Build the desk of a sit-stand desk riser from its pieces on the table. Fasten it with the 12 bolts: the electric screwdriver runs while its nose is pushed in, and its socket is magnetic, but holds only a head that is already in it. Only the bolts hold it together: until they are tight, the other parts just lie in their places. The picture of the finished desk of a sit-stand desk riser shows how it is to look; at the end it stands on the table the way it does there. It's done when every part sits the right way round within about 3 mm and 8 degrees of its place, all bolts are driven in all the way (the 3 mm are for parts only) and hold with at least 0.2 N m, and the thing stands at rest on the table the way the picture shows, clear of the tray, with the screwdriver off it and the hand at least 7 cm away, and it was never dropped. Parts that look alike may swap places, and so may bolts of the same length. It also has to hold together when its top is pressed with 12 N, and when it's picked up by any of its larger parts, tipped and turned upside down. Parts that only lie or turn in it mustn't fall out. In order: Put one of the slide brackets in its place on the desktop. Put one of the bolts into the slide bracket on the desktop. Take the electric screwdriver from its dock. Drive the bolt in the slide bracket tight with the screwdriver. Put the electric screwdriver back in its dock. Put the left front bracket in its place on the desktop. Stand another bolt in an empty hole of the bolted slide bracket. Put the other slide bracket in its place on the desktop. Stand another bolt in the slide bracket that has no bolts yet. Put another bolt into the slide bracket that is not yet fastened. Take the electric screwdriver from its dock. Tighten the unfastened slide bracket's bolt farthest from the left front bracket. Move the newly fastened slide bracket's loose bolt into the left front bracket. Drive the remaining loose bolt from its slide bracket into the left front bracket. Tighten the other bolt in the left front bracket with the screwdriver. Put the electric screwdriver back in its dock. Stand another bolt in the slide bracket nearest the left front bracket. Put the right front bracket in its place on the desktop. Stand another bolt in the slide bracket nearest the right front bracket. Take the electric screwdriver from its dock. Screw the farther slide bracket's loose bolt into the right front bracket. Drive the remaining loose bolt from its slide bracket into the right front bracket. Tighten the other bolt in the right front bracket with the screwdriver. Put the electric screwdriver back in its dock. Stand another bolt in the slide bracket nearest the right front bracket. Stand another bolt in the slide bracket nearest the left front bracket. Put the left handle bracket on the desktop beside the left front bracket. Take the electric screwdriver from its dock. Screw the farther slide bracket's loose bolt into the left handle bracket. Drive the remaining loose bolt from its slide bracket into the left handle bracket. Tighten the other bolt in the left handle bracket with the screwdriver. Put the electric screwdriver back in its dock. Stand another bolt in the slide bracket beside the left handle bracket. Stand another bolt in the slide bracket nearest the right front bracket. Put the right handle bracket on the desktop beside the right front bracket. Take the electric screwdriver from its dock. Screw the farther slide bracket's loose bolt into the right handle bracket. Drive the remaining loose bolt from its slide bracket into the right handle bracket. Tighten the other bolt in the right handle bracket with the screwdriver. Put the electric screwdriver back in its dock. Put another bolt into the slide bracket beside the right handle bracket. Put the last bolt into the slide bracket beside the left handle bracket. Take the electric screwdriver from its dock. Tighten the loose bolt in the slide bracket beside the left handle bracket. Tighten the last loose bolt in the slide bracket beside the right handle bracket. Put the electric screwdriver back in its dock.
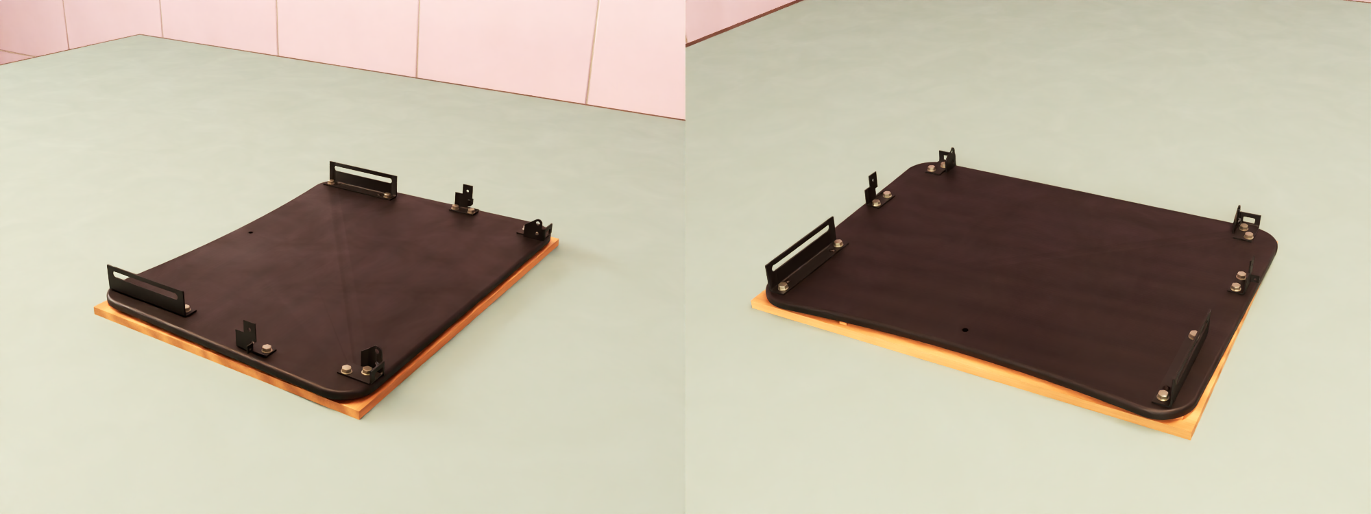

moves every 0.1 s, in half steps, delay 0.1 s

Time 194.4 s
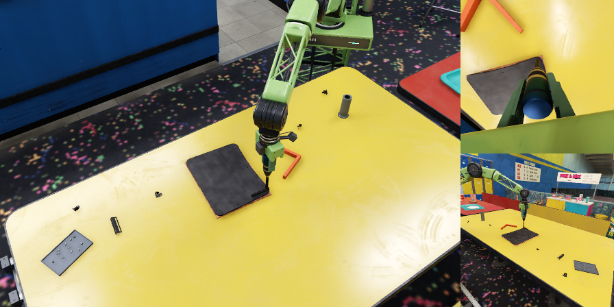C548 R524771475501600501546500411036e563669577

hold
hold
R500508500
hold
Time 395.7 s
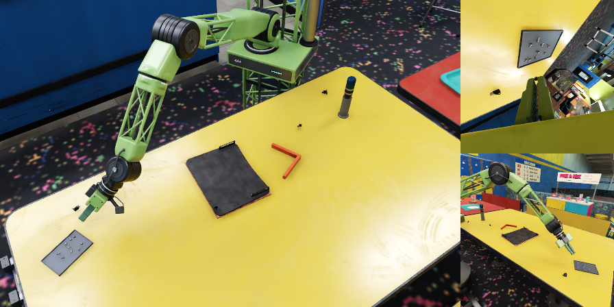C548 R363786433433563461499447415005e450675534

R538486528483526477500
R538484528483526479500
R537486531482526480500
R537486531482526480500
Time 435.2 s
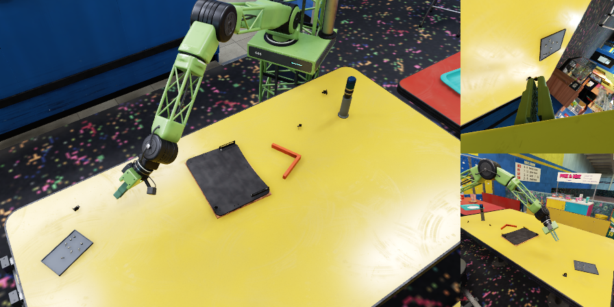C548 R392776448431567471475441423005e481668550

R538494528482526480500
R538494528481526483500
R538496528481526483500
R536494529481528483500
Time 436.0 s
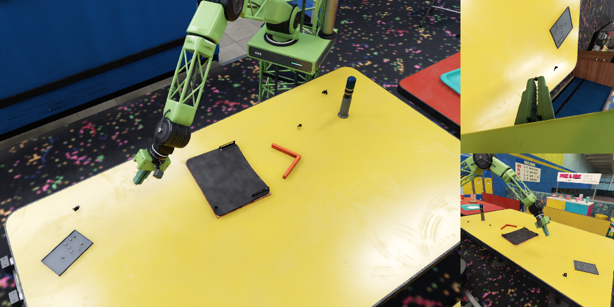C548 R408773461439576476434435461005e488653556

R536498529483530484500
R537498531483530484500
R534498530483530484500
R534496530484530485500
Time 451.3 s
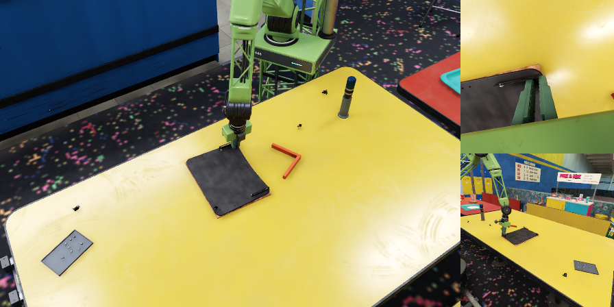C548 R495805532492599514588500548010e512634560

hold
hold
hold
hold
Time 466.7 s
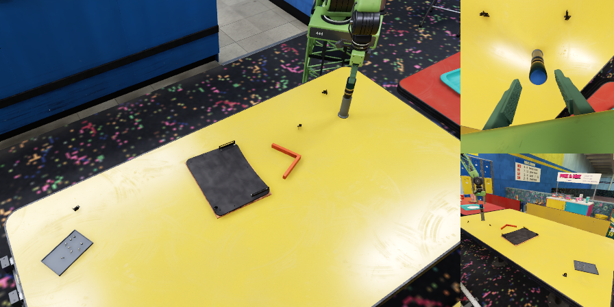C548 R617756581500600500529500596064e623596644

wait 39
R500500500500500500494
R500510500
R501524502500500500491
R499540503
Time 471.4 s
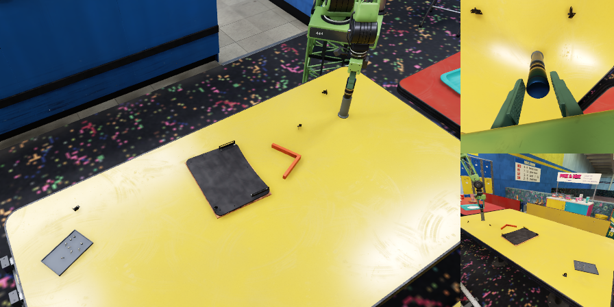C548 R617766581500600500529500596048e622602636

R501532502
R502518499
R500508500500500500503
R500502500
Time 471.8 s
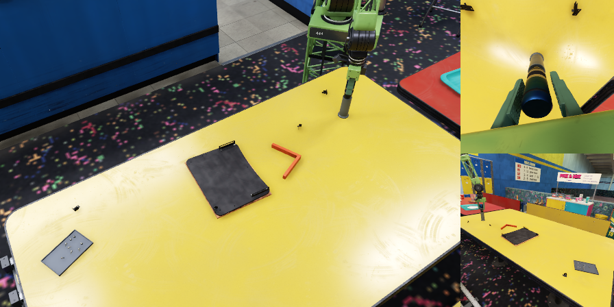C548 R617773581500600500529500596048e622606630

R500500500500500500460
R500498500500500500460
R500500500500500500460
R500500500500500500490
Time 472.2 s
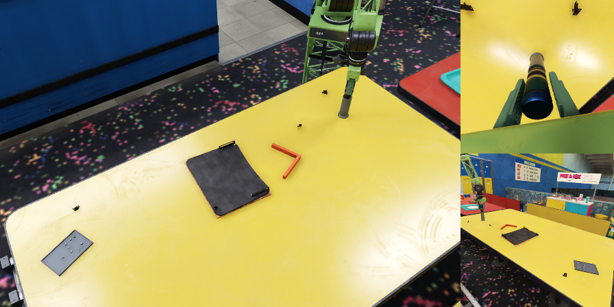C548 R617773581500600500529500596036e622606630

R501500502500500500490
R501500502500500500490
hold
hold
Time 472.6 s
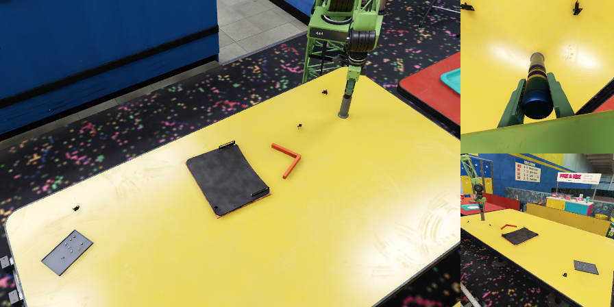C548 R617773581499600499529501596036e622606630

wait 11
R501490502
R501474502
R500452500
R499432498
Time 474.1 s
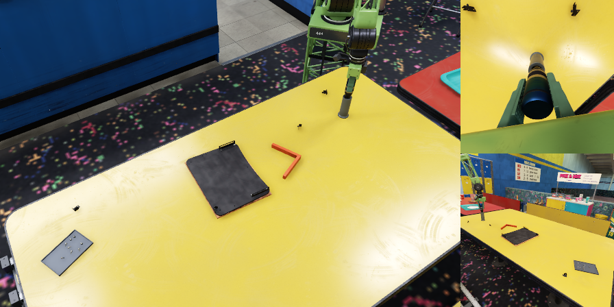C548 R617770581500600500529500596036e622604632

R497420499
R498418501
R500422500
R502428499
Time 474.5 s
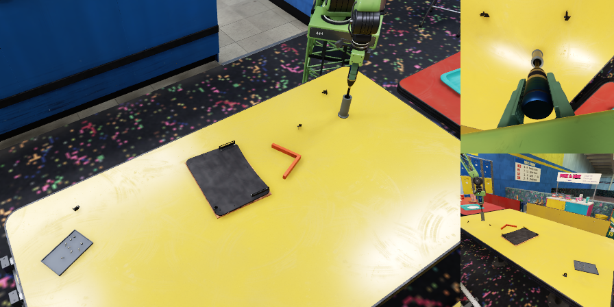C548 R617753581500600500529501596036e623596645

R501444502
R501460502
R500478500
hold
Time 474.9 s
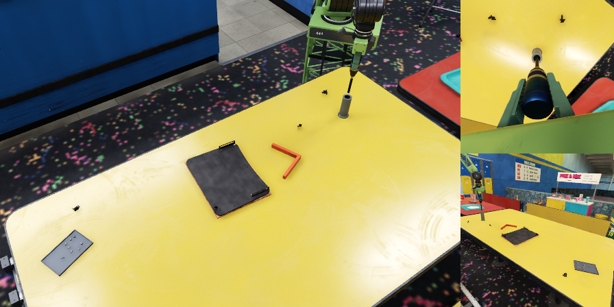C548 R617743581500600500529501596036e624590654

R500498500
hold
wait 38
R500494500
R500480500
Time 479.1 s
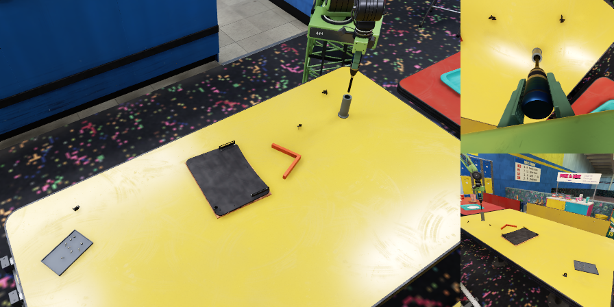C548 R617742581500600500529500596036e624590655

R500462500
R500446500
R499442498
R497450499
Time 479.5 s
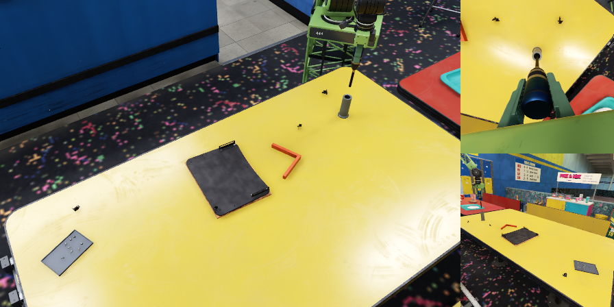C548 R617734581500600500529501596036e625587660

R498466501
R500484500
hold
R500498500
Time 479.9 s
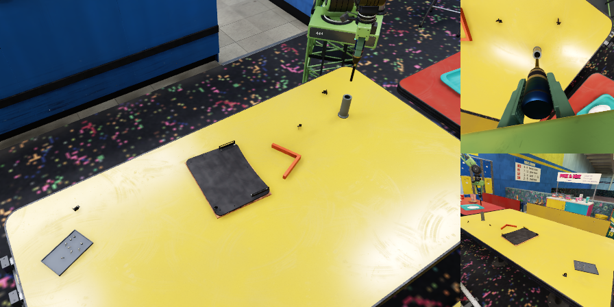C548 R617728581500600500529500596036e625585665

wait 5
B503498500
B508494500
B515488500
B523482500
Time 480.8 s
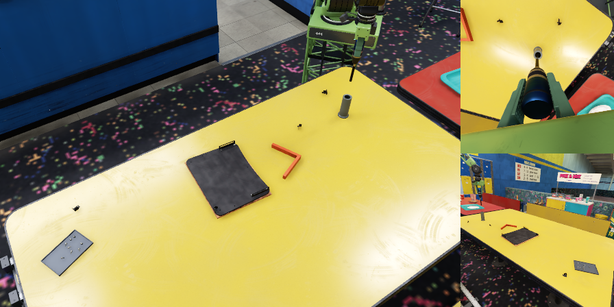C548 R616728580500600500529501596036e624585664

B530476500
B536472500
B542468500
B546464500
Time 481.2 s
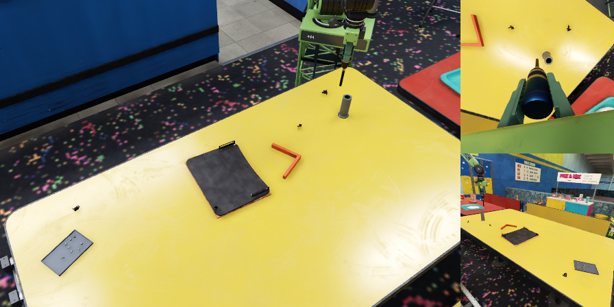C548 R602728572500600500529501596036e611585656

B549461500
B552459501
B554458501
B555457500
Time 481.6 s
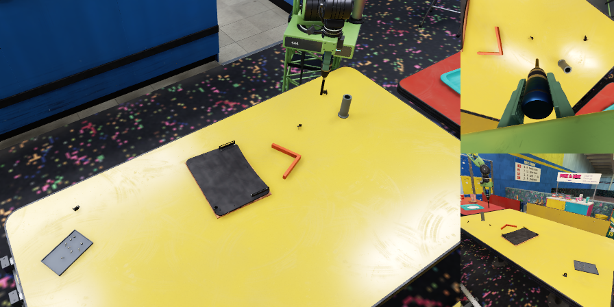C548 R580728558500600500529501596036e588585642

B554457500
B553458500
B551460500
B548463500
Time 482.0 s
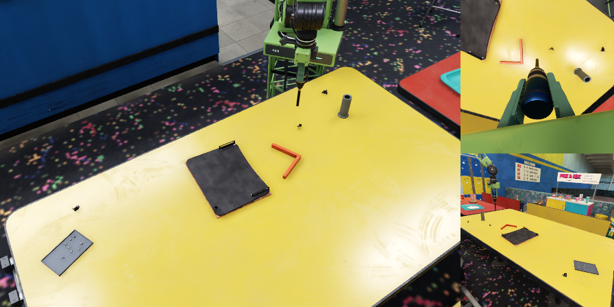C548 R554728542500600500529500596036e562585626

B543466500
B538470500
B533475500
B526479501
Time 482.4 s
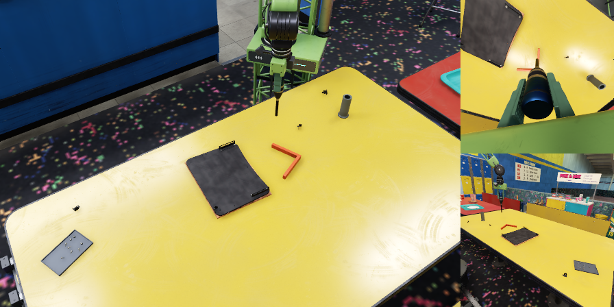C548 R534728529500600500529500596036e542585613

B519485501
B512491500
hold
hold
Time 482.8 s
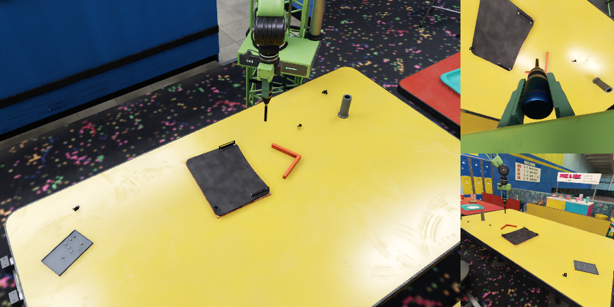C548 R525728523500600500529500596036e532585606

hold
hold
hold
hold
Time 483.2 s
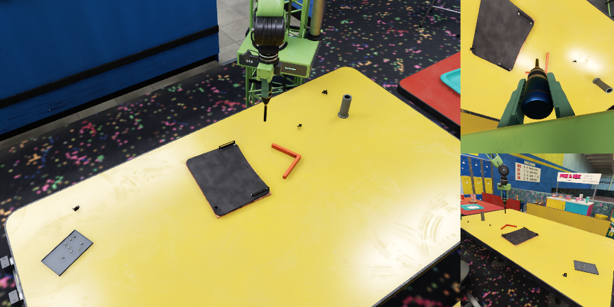C548 R524728523500600500529500596036e532585607

hold
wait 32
R495506503500496500500
R485514505500490500500
R473526508500482500500
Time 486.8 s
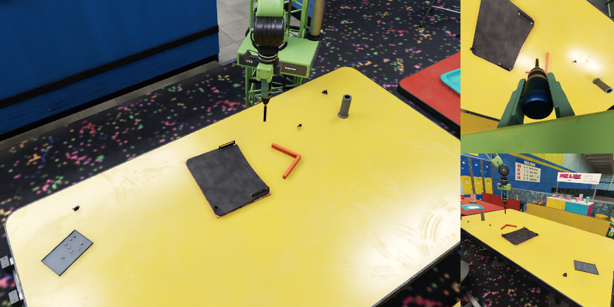C548 R524728523500600500528500596036e532585606

R465536510500474500500
R460544513500470500500
R456548514500468500500
R452548516500466500500
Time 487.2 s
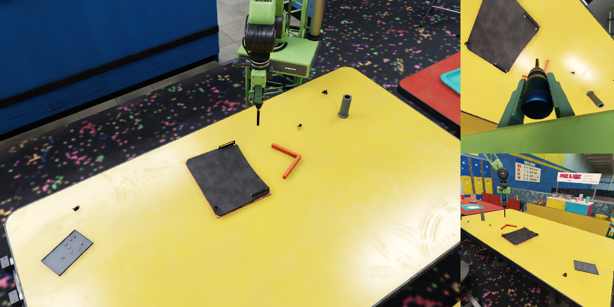C548 R517736525500600500511500599036e528587602

R453548518501466502500
R452548516501466502500
R452546516500466500500
R454548515500466500500
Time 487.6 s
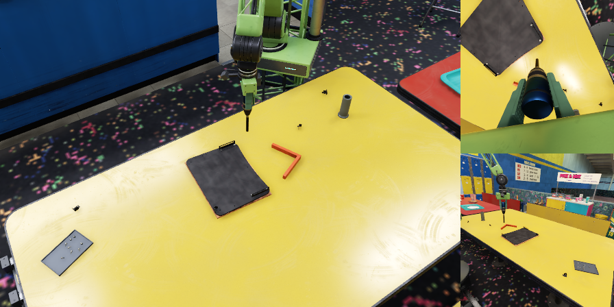C548 R507747529500600500485500599036e521591596

R455546513500468500500
R461540512500472500500
R465532510500476500500
R477526507501482502500
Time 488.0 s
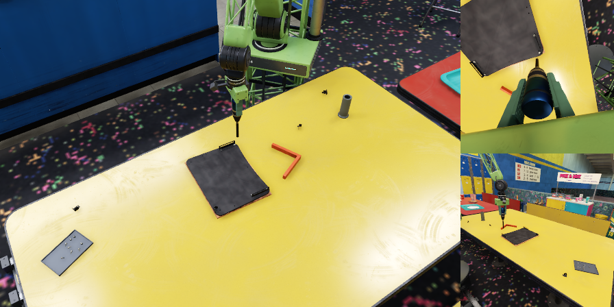C548 R497757532501600500462501592036e514596590

R487522506501490502500
R496512502
hold
R500498500
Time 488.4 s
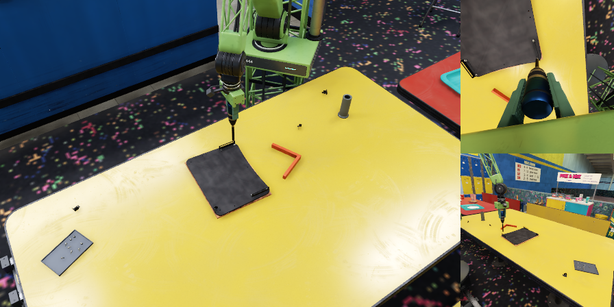C548 R494762533500600500454500589036e511598586

hold
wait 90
R501500502
R505506502
R507510501
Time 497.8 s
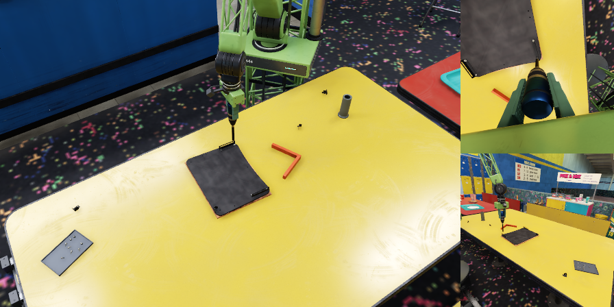C548 R494763533500600500454500589036e510598586

R506512499
R504512500
R503514501
R501516502
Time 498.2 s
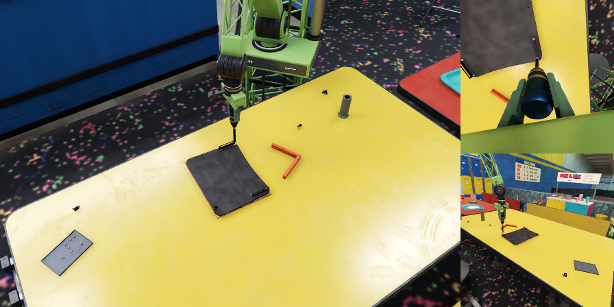C548 R495766533500600500454500589036e511600584

R498516501
R498512501
hold
R500500500
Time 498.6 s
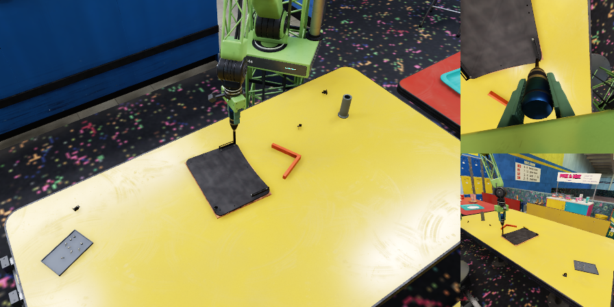C548 R495769534500600500454500589036e510602581

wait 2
R501498502
hold
R501498502
hold
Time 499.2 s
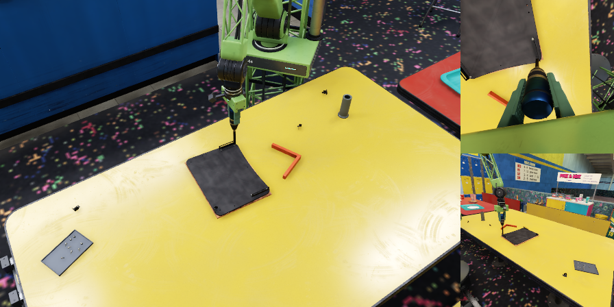C548 R495769534500600500454500589036e510602581

R500498500
R499498498
R499500498
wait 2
R501498502
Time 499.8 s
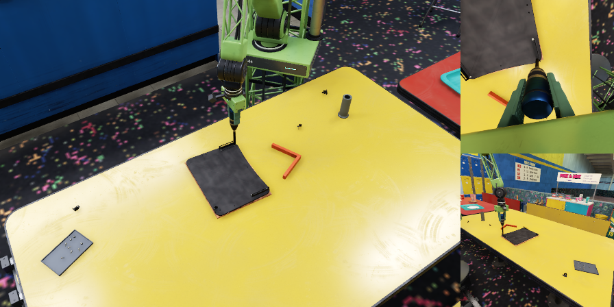C548 R495769534500600500454500589036e510602581

hold
R501498502
hold
R498498501
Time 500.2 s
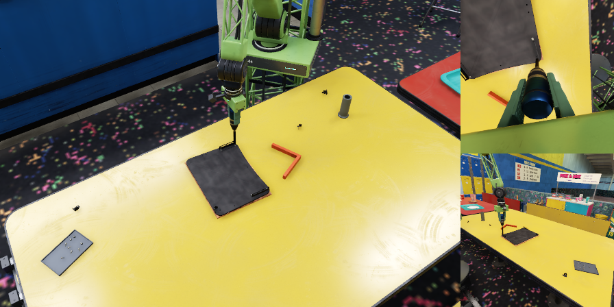C548 R495769534500600500454500589036e510602581

hold
hold
hold
R501498497
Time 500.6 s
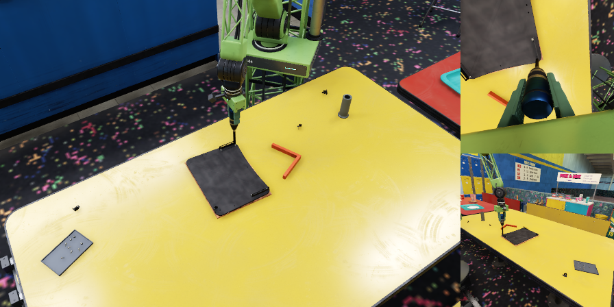C548 R495769534500600500454500589036e509602581

R502500499
hold
hold
R498498501
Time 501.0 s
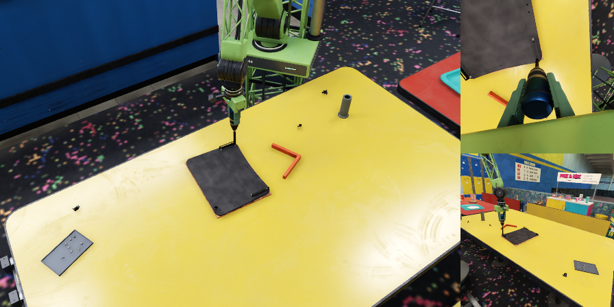C548 R495770534500600500454500589036e510602581

hold
R500500500
hold
R500502500
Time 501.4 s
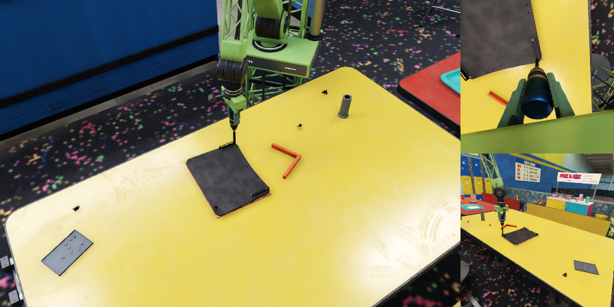C548 R495770534500600500454500589036e509602581

hold
hold
hold
hold
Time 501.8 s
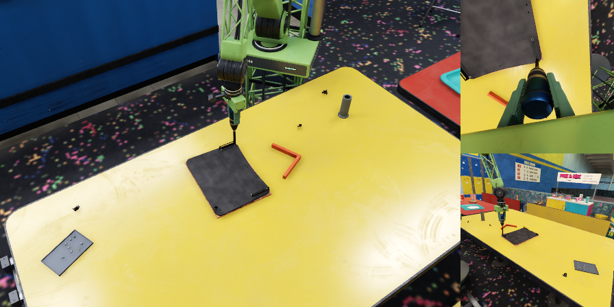C548 R495770534500600500454500589036e509602581

hold
hold
hold
hold
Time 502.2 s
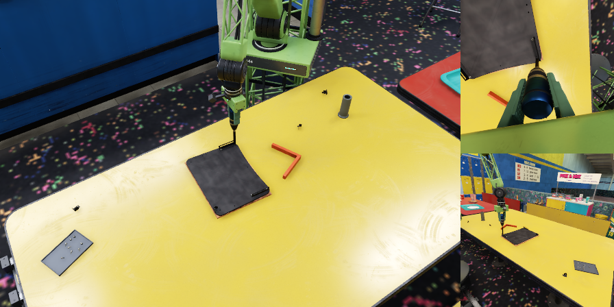C548 R495770534500600500454500589036e509602581

R500498500
R500496500
R500496500500510500500
R500496500500526500500
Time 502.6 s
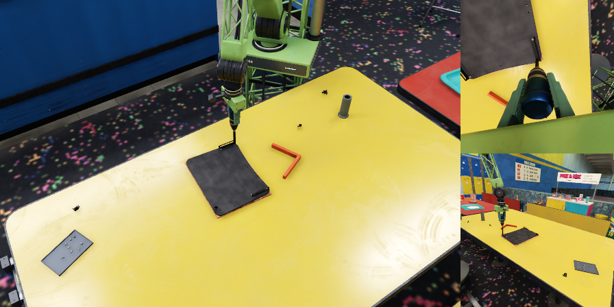C548 R495769534500600500454500589036e509602581

R500498500500536500500
R500498500500538500500
R500498500500538500500
R501498502500538500500
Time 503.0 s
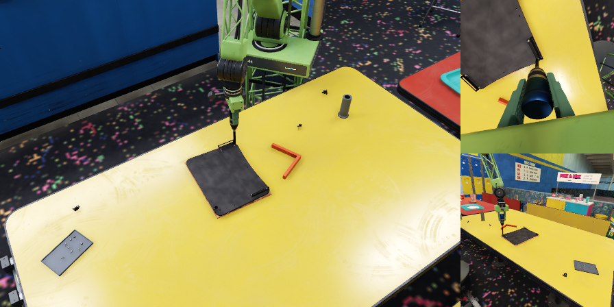C548 R495769534500600500476500597036e510602581

R501498502500538500500
R498498501500538500500
R497498499500538500500
R497500499500538500500
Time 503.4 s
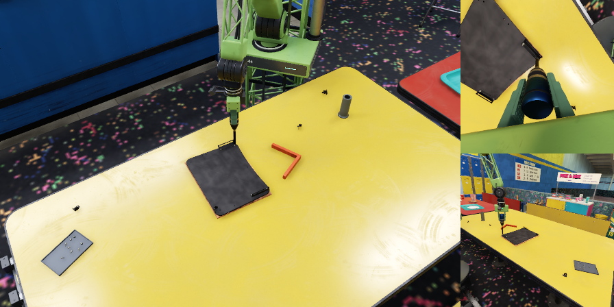C548 R495769534500600500505500600036e509602581

R499500498500538500500
R501498497498538501500
R502498499498538501500
R503498501500536500500
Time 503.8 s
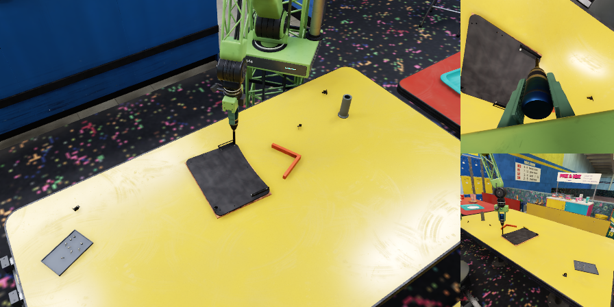C548 R495769533500600500533500594036e509602581

R501498502500536500500
R501498502500536500500
R499498503500516500500
R498500501500484500500
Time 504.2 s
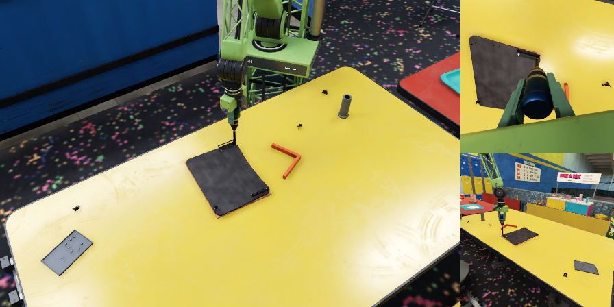C548 R495769533499600500558501582036e510602581

R497500499500466500500
R499498498500462500500
R501498497500462500500
R502498499500462500500
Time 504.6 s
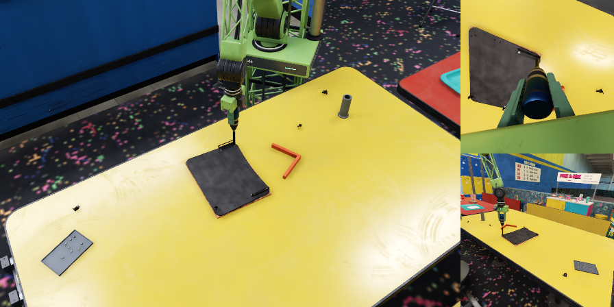C548 R495770533499600500542500591036e509602581

R503498501500462500500
R501498502500462500500
R501498502500462500500
R498498501500462500500
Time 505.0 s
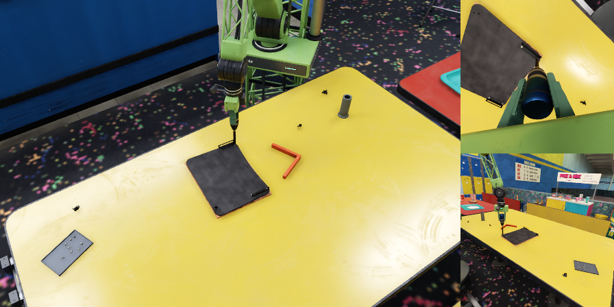C548 R495769534500600500514500599036e510602581

R498498501500462500500
R497500499500464500500
R499500498500464500500
R501498497500462500500
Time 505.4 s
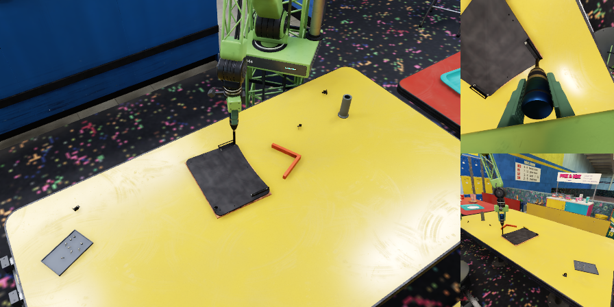C548 R495770534500600500485500599036e509602581

R502498499500462500500
R501498502500462500500
R499498503500474500500
R500500500500490500500
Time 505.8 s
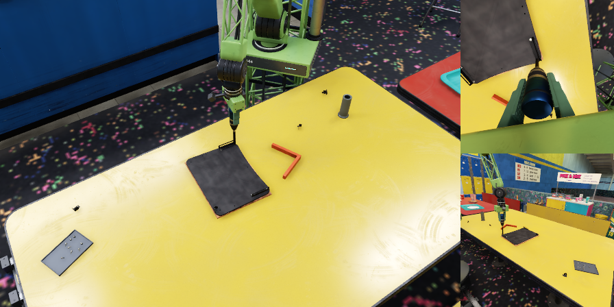C548 R495770534500600500458500591036e509602581

hold
hold
hold
hold
